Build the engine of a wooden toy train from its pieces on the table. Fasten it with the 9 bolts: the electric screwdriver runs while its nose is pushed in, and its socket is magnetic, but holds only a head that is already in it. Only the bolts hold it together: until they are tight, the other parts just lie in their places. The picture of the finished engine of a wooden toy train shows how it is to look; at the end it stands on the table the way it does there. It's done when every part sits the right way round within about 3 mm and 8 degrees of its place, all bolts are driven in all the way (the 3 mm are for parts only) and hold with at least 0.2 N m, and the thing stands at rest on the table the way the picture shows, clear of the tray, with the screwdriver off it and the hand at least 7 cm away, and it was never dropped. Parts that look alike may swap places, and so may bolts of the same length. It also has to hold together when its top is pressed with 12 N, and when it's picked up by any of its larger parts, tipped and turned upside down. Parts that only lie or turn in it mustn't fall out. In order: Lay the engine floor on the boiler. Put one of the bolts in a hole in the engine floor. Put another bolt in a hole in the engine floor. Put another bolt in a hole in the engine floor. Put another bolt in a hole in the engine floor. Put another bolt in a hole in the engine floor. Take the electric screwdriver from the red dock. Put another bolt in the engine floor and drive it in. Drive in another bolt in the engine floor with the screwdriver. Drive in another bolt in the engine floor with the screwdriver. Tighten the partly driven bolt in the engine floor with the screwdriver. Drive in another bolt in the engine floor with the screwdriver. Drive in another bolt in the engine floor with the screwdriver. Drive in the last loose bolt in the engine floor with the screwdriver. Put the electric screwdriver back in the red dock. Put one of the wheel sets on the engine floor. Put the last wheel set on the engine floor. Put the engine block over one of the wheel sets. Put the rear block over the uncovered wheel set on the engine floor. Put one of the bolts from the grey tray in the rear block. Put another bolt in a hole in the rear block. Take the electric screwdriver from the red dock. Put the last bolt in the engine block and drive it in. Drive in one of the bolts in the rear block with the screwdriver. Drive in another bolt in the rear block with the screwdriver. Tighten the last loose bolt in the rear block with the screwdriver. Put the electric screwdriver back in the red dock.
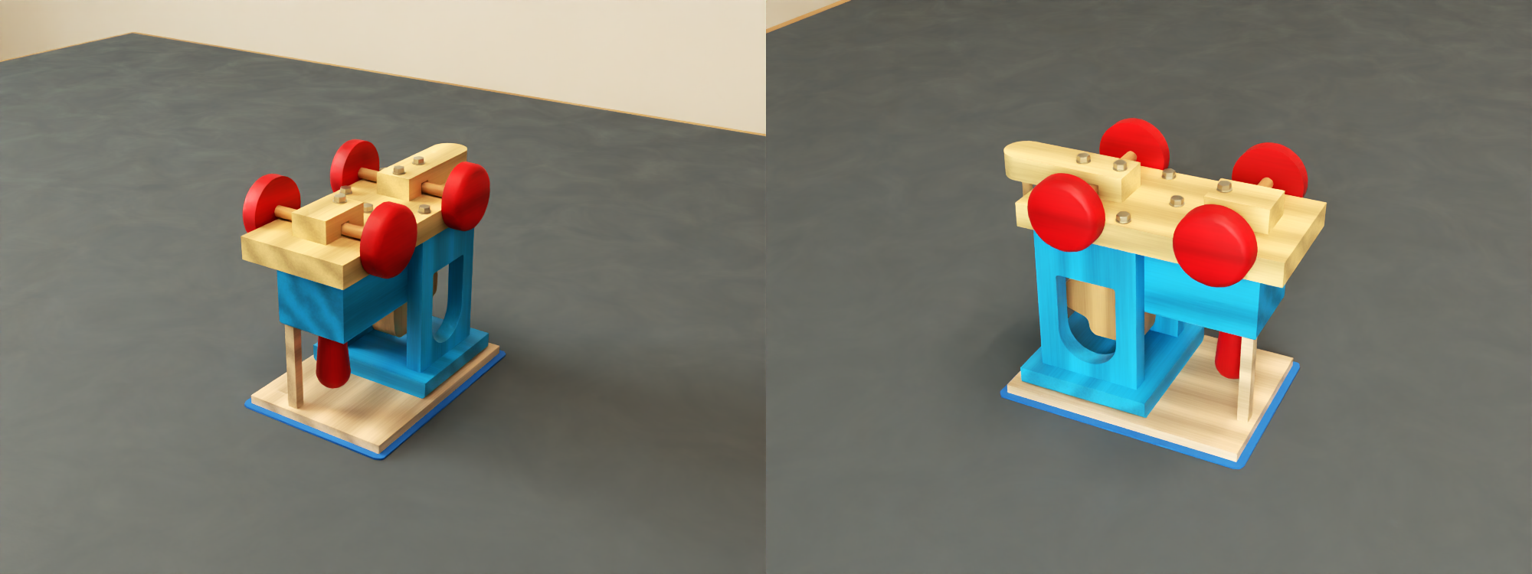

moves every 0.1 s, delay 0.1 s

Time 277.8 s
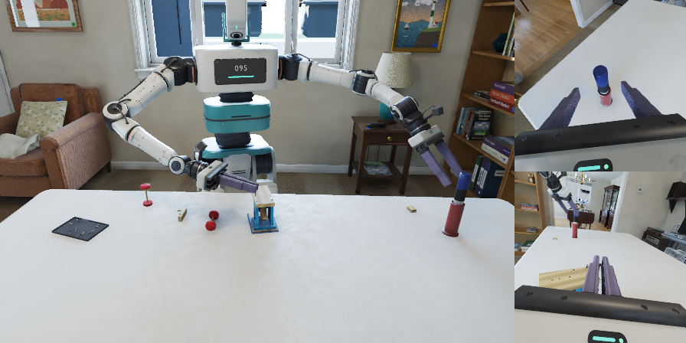C525 R496624493593515466466498406006e374583549 L650618496549571449427501432089e603563604

R504502505
R509502509499500500500
R514503513
R516504515499500501500
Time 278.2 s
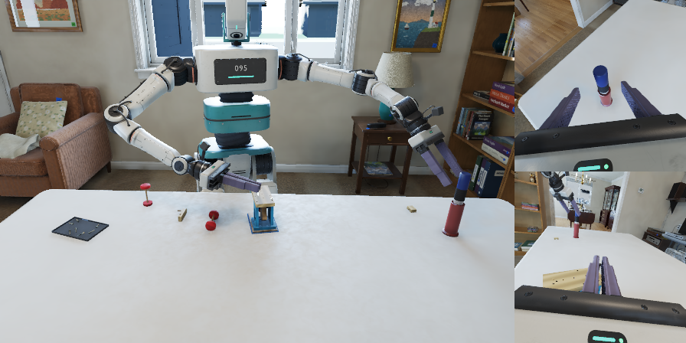C525 R500625497593514466466498406006e375587550 L650618496549571449427501432089e603563604

R516504517
R515504517499500500500
R514504515
R511505511499500500500
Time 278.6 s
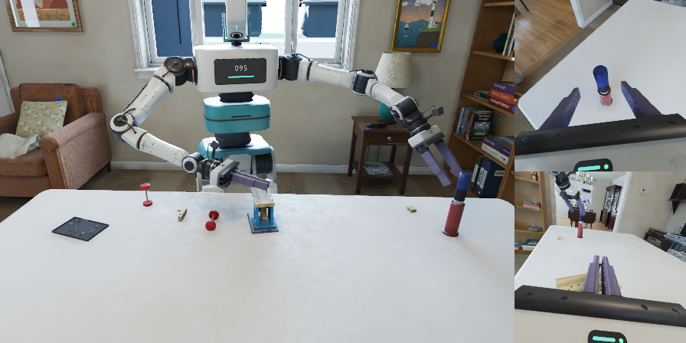C525 R507627504593515466466496406006e378597555 L650618496549571449427501432089e603563604

R506506506
R502505502
R501505501
hold
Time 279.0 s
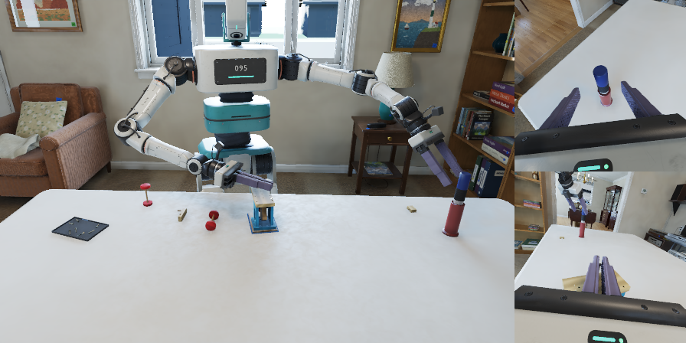C525 R509629505593514466466495406006e379599557 L650618496549571449427501432089e603563604

R500502500
R500502499
R500502499
R500502500
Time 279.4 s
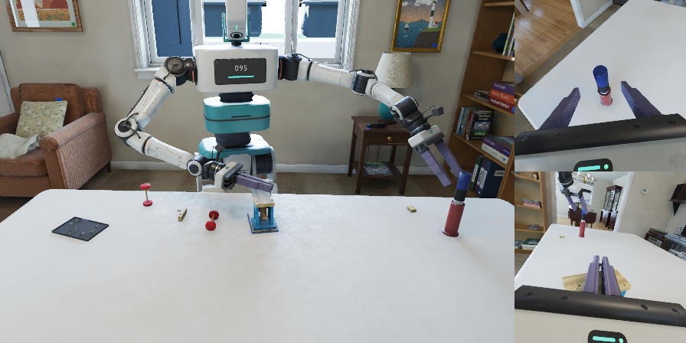C525 R509630505593514466466495406006e380599557 L650618496549571449427501432089e603563604

R499502500
R499503500
R500504500
R500505500
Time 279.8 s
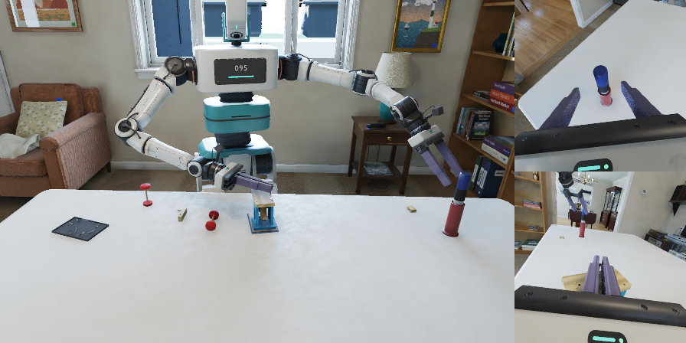C525 R509630505593514466466495406006e380599556 L650618496549571449427501432089e603563604

hold
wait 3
R499504500
R500502500
R499499500
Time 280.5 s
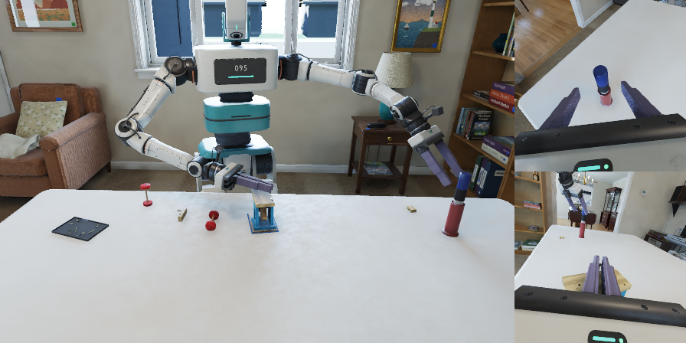C525 R509630505593513466466495406006e380599557 L650618496549571449427501432089e603563604

hold
hold
R500500500
R500501500
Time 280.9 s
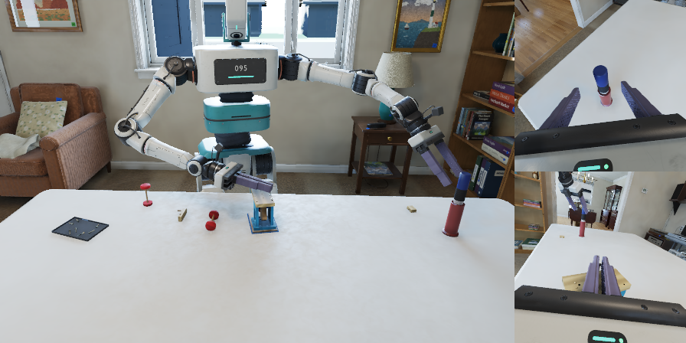C525 R508630505593515466466495406006e379599557 L650618496549571449427501432089e603563604

R500502500
R500503500
hold
hold
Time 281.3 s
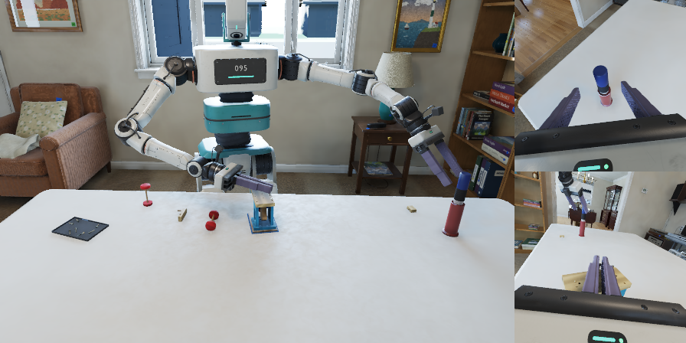C525 R508631505593515466466495406006e380599557 L650618496549571449427501432089e603563604

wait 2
R500500500500500500507
R500503500
R500505500500500500514
R500504500500500500506
R500502500500500500497
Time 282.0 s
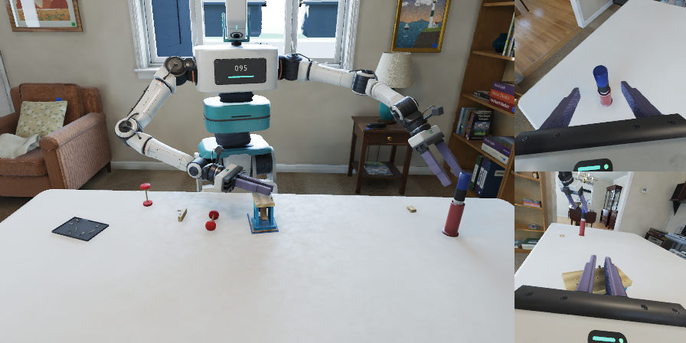C525 R508632505593515466466495406020e380599556 L650618496549571449427501432089e603563604

hold
R500500500500500500497
hold
hold
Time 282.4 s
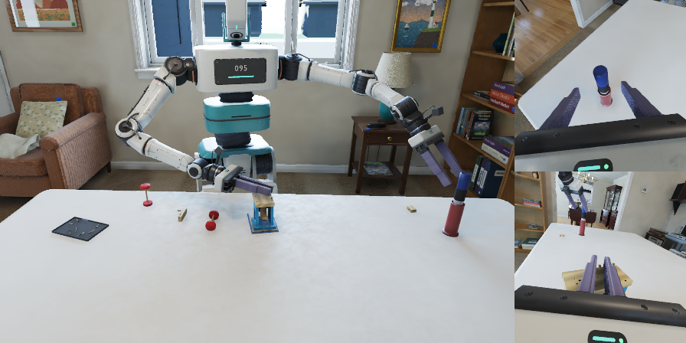C525 R508633505593514466466495406015e380599556 L650618496549571449427501432089e603563604

hold
hold
hold
hold
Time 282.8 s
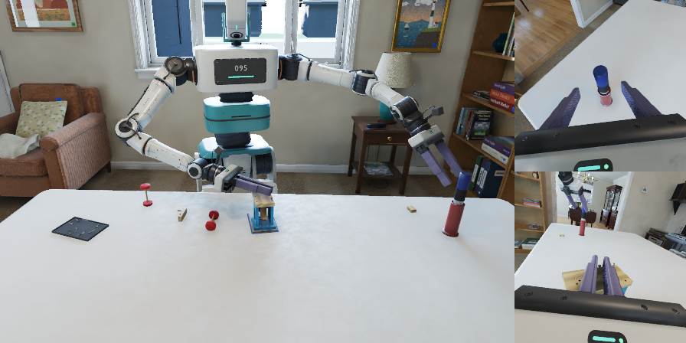C525 R508633505593514466466495406012e380599556 L650618496549571449427501432089e603563604

hold
hold
hold
hold
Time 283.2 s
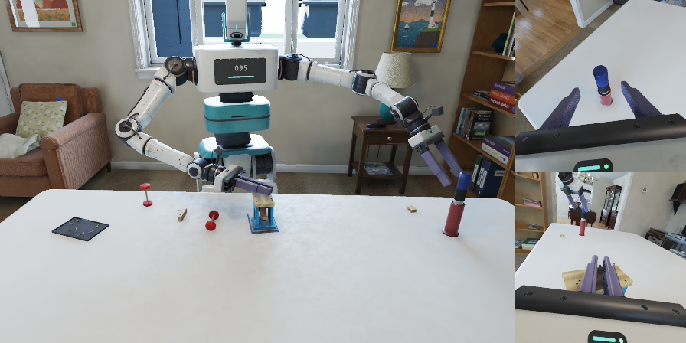C525 R508633505593514466466495406012e380599556 L650618496549571449427501432089e603563604

hold
hold
hold
hold
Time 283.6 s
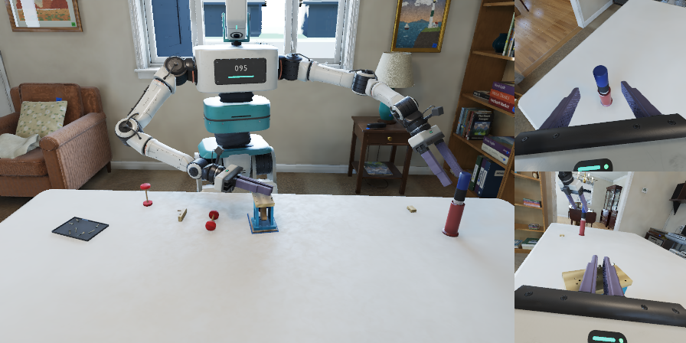C525 R508633505593514466466495406012e380599556 L650618496549571449427501432089e603563604

hold
hold
hold
hold
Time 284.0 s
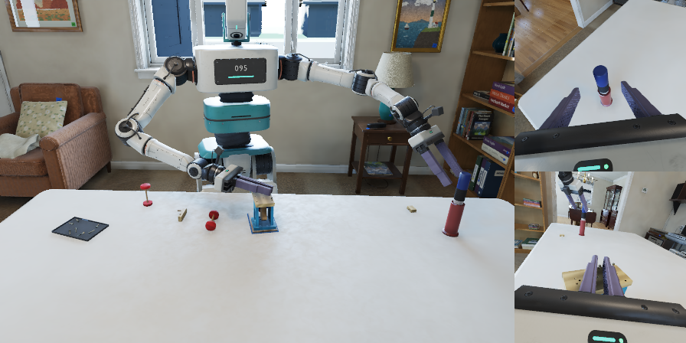C525 R508633505593514466466495406012e380599556 L650618496549571449427501432089e603563604

hold
hold
hold
hold
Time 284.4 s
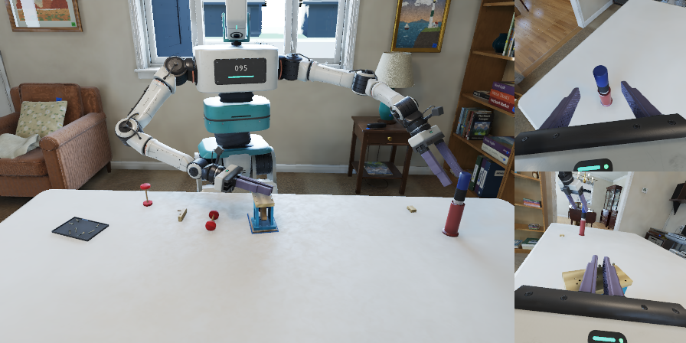C525 R508633505593514466466495406012e380599556 L650618496549571449427501432089e603563604

hold
hold
hold
hold
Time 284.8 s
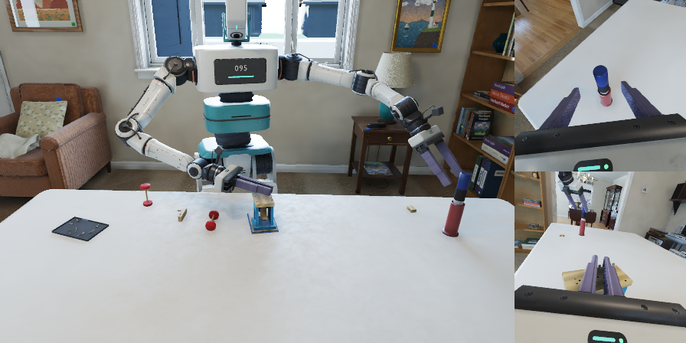C525 R508633505593514466466495406012e380599556 L650618496549571449427501432089e603563604

hold
hold
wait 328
R500498500
R500496500
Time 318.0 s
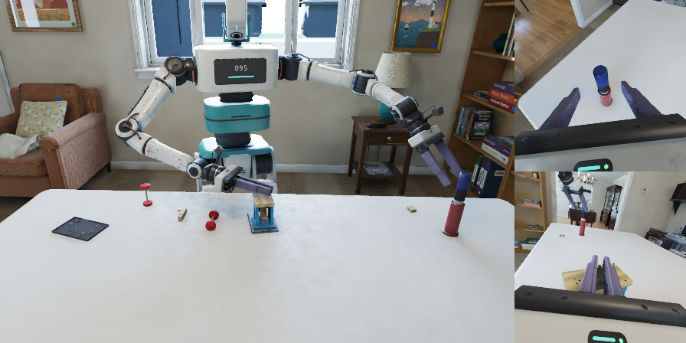C525 R508632505593514466466495406012e380599556 L650618496549571449427501432089e603563604

R498491501
R495485501
R488481503500500501500
R479480504501500503500
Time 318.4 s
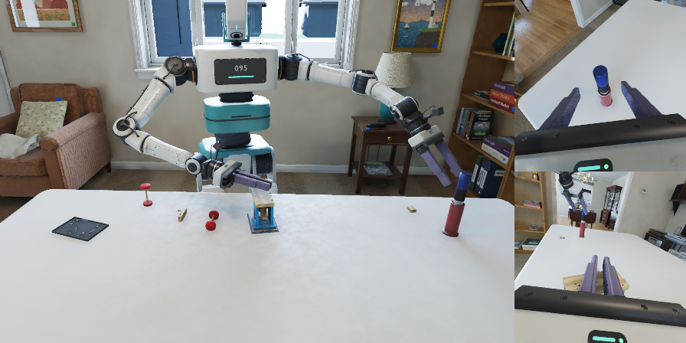C525 R506626506593515466466495406012e376597557 L650618496549571449427501432089e603563604

R469487503503501506500
R461497499504502509500
R456505497506502512500
R453508496507502514504
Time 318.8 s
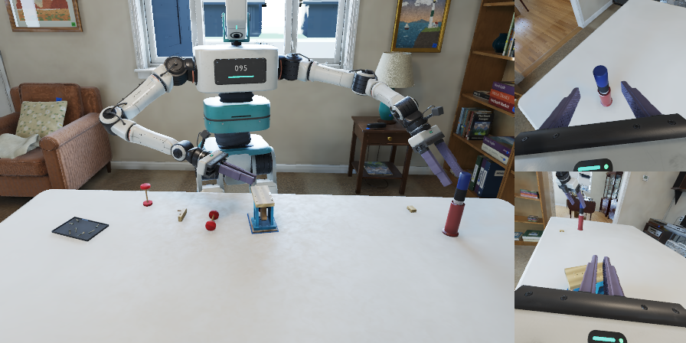C525 R489624506589530465464496407012e363585559 L649618496549571449427501432089e603563604

R450511495507504515500e477448499
R449513495508505515500
R448512494508505515500
R448512493509506515500
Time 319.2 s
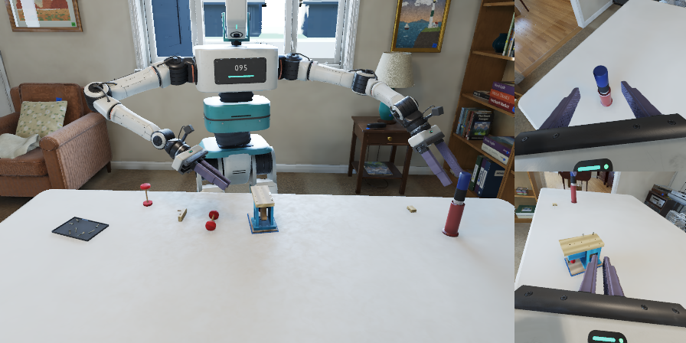C525 R467629503577552464458498409016e354564561 L650618496549571449427501432089e603563604

R448512494509507514500
R448512495510508514500
R448513494510510513500
R448512493510512512504
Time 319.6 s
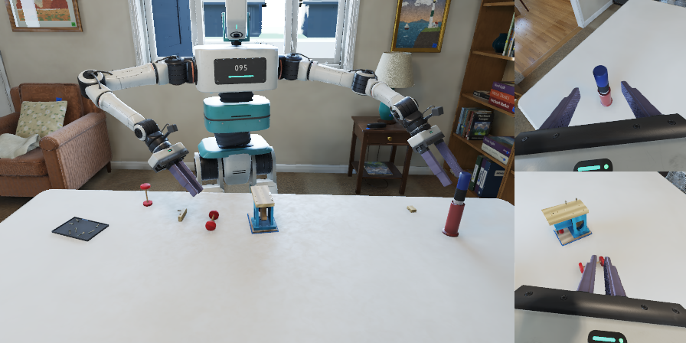C525 R447633501562570464449501414016e350558566 L649618496549571449427501432089e603563604

R448511494511513510500
R448510495511514509500
R448510495511514509500
R449510496512514509504
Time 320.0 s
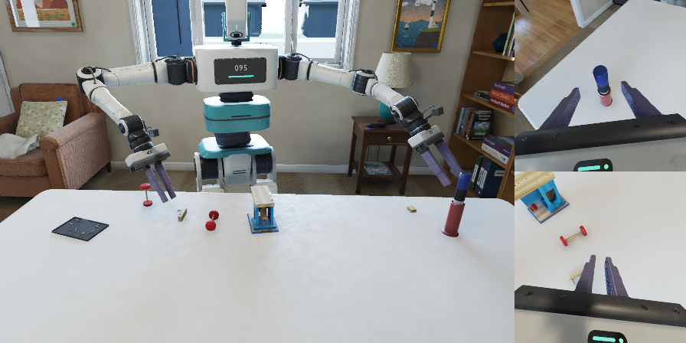C525 R421639498541585467430506429020e346556573 L650618496549571449427501432089e603563604

R448510496512515509500
R448510495512515509500
R448510496512516510500
R449509497513518510503
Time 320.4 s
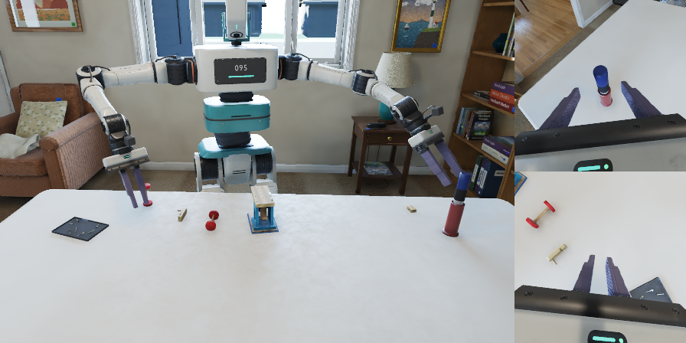C525 R398643496522595476415507448024e346555573 L650618496549571449427501432089e603563604

R449509498513519509500
R449510498513520508500
R451511498512520507500
R455512498511520506500
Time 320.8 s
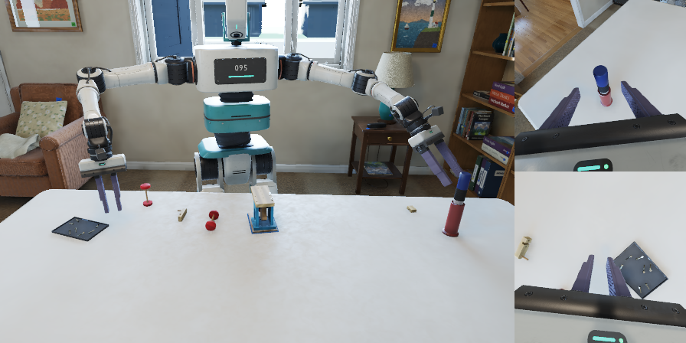C525 R378647495507599489404504473027e347556570 L650618496549571449427501432089e603563604

R465515499509516505500e509502484
R478519500505510504500
R489518499502505503500
R495516501
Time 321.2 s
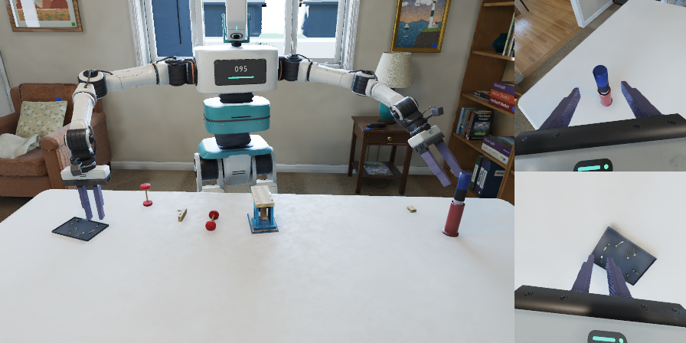C525 R365655495500600500400500495027e352558563 L650618496549571449427501432089e603563604

R499510500
hold
hold
hold
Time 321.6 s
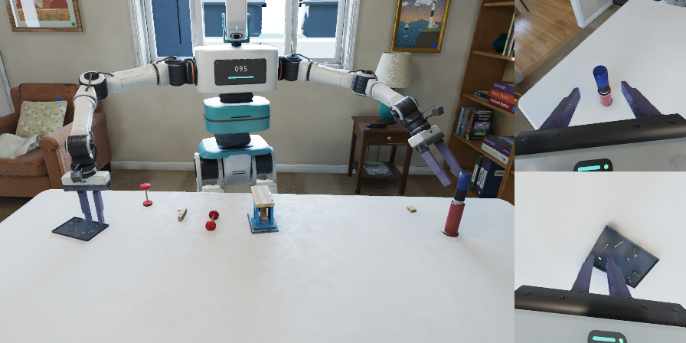C525 R364658495499600500400499495027e352559562 L650618496549571449427501432089e603563604

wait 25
R500501500500500500503
hold
R500502500500499500490
R501504500
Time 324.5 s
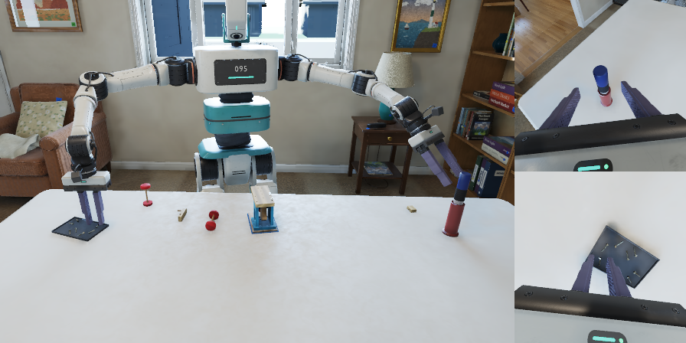C525 R364658495499600500400499494030e352559562 L650618496549571449427501432089e603563604

R501506500500499500483
R500507500500499500500
R500507500
R500506500
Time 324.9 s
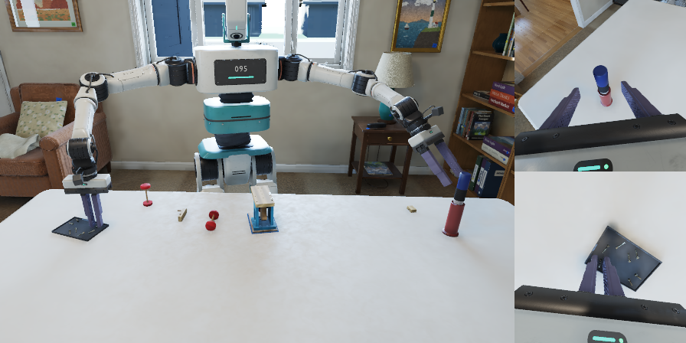C525 R364661495499600500400499493013e353560561 L650618496549571449427501432089e603563604

R500505499
R500504499
R500503500
hold
hold
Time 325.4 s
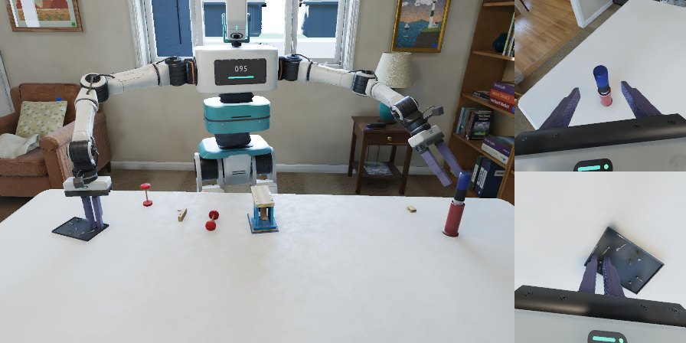C525 R365662495499600500400499493013e353561561 L650618496549571449427501432089e603563604

hold
hold
R499502500500500500487
hold
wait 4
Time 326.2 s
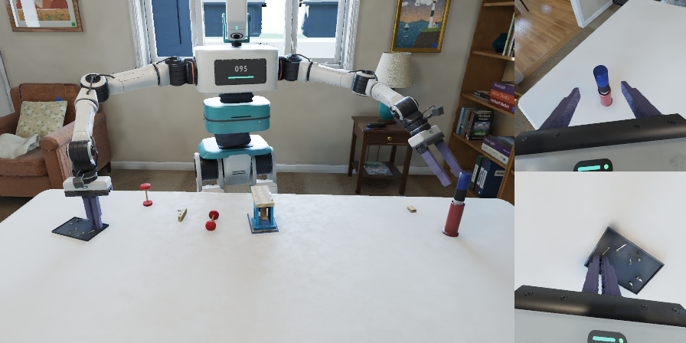C525 R365662494500600500400500493006e353561561 L650618496549571449427501432089e603563604

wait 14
R499500501
R500497501
R501489500500499499500
R504479500
R512475500499497497500
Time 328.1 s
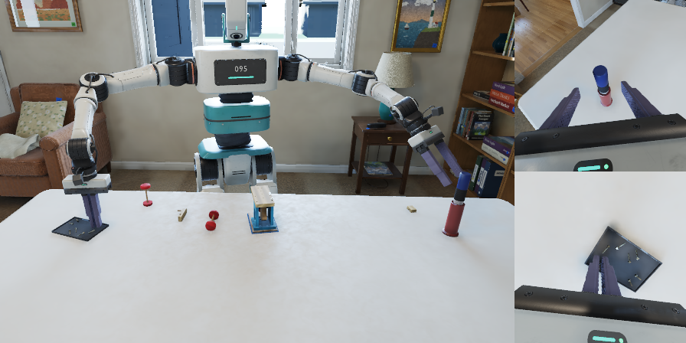C525 R365657495500600499400500492006e352559563 L650618496549571449427501432089e603563604

R523476501498494493500
R535480500496491489500
R545486499494489487500
R551489499493488485500
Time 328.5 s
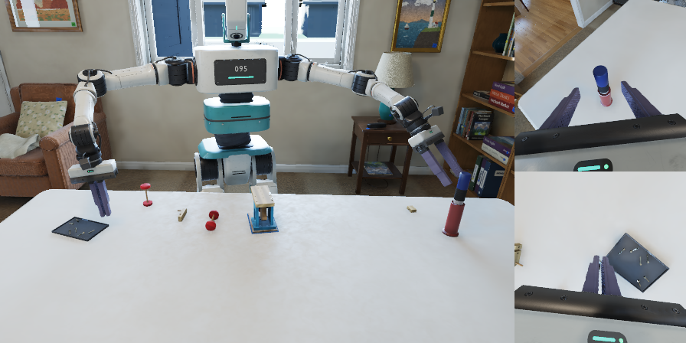C525 R380649495515599494403513479006e349557567 L650618496549571449427501432089e603563604

R553490499492487485500
R553489498490487485500
R553488499490488485500
R552488499489489485500e499499501
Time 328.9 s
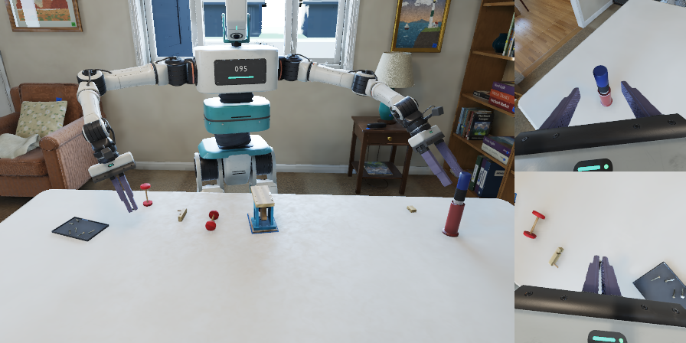C525 R403644494538591486414529458006e348558569 L650618496549571449427501432089e603563604

R552488500489489485500
R552488499488489486500
R552489499487489487500
R552488498486490486500
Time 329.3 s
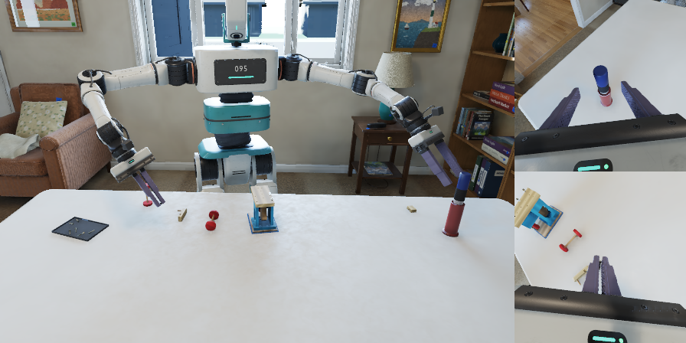C525 R426639494559578479430536439006e349559568 L650618496549571449427501432089e603563604

R552488497486490486500
R552488496485491487500
R552488497485492487500
R551487498484493488500
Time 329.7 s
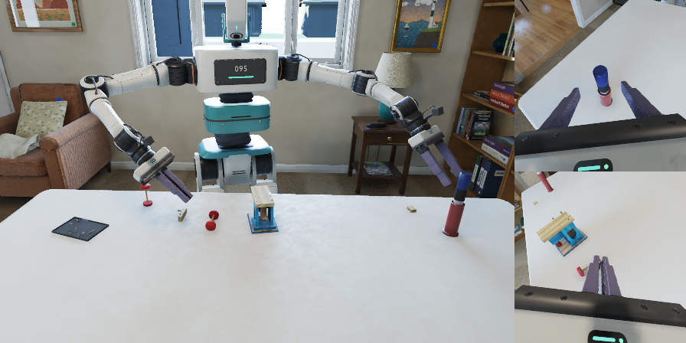C525 R449633493576559474447533422006e352565563 L650618496549571449427501432089e603563604

R550486498483493488500
R550486499483494488500
R550487499483495488500
R549487499483495488500
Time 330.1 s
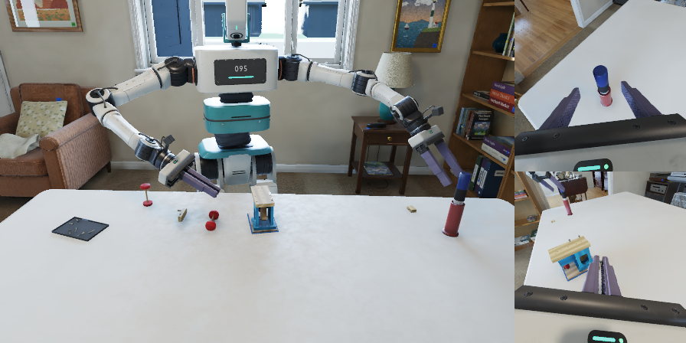C525 R472627493588537469460521411006e359578560 L650618496549571449427501432089e603563604

R546488499483496489500
R539493499486498490500
R528500499490499493500
R516506500493499496500
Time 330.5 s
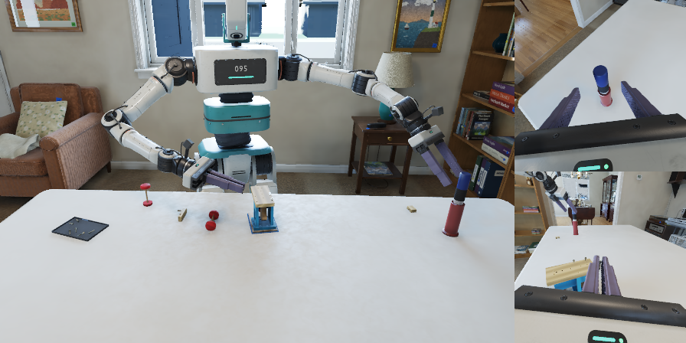C525 R488624492593517468466507406006e370596562 L650618496549571449427501432089e603563604

R506508500
R501506500
hold
R500501500
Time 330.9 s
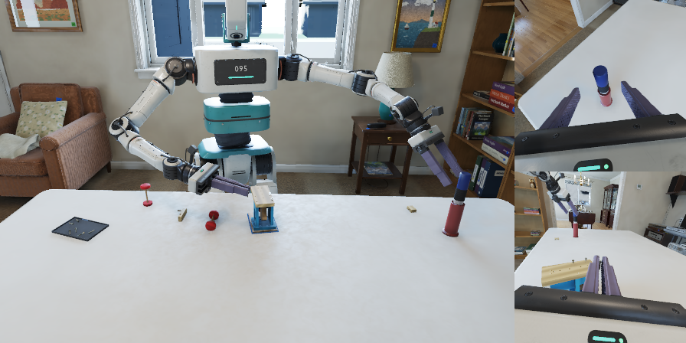C525 R490627492593515468467505406006e372600563 L649618496549571449427501432089e603563604

hold
hold
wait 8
R502500501
R508501502
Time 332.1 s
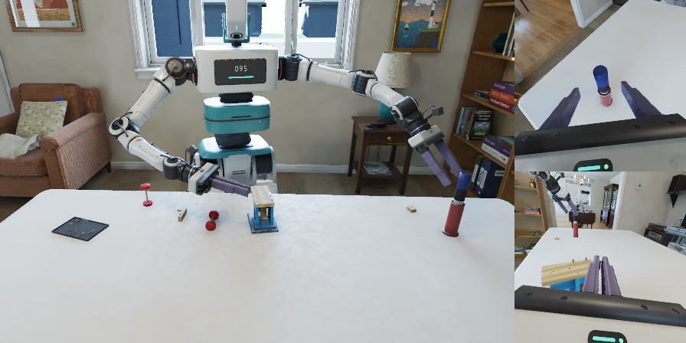C525 R490627492593515468467505406006e373600563 L650618496549571449427501432089e603563604

R513502503499500500500
R516505504
R515506504
R509506502
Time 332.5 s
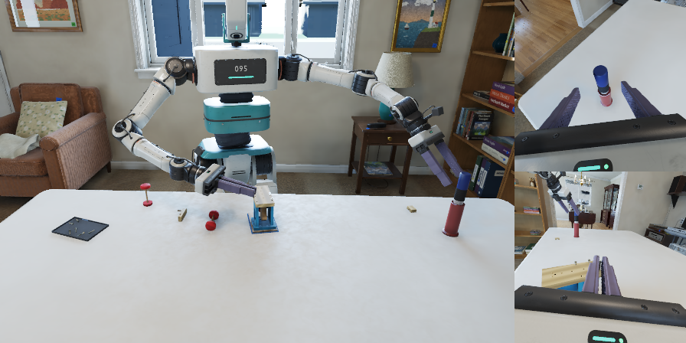C525 R497628494594514468467504406006e377603562 L650618496549571449427501432089e603563604

R503506501
R500505500 L500500500
R500503500
R500503500
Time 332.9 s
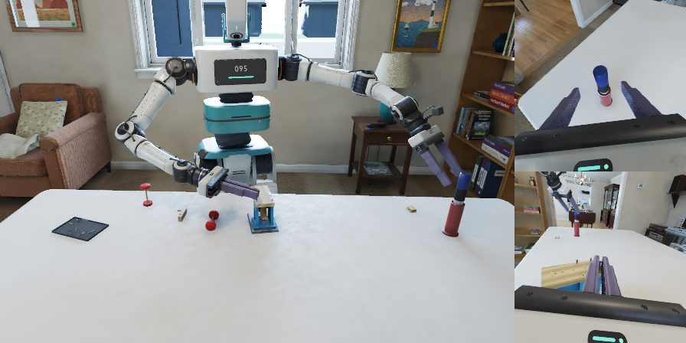C525 R497630494593515468467504406006e378604563 L650618496549571449427501432089e603563604

R500503501
R500502501
R500502501
hold
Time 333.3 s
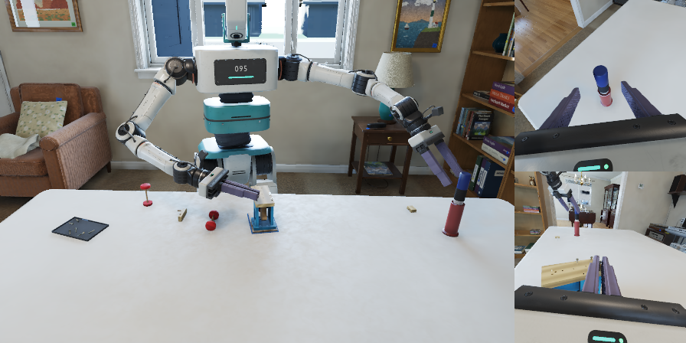C525 R497631494593515468467504406006e378605563 L650618496549571449427501432089e603563604

R500502500
R500502500
R500502500
hold
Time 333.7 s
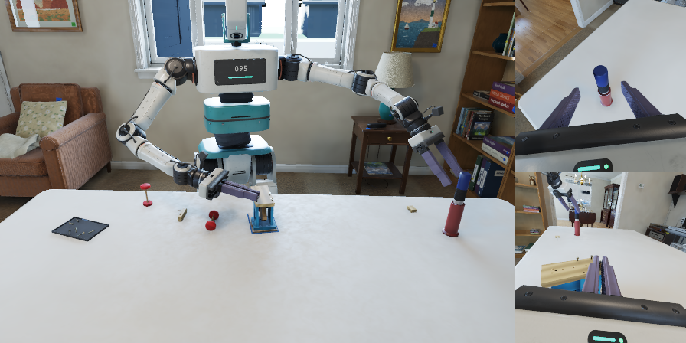C525 R497632495593515468467504406006e378605563 L650618496549571449427501432089e603563604

hold
hold
hold
R500500500499500500507
hold
